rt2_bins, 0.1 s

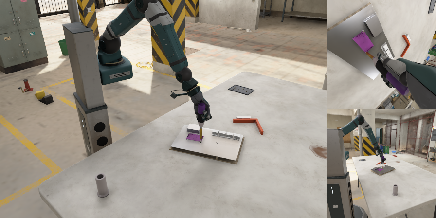R 276 -559 163, -28 -79 -54, 80 11 -58, 0, tips 71 93 78, 22 45 83, 5 40 72. Base. Camera -382 -1406 815, 41 78 -48, 87 -49 -4

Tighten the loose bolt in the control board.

0 128 128 131 128 128 128 255 128 128 128 128 128 128 128 128 128 128 128 128
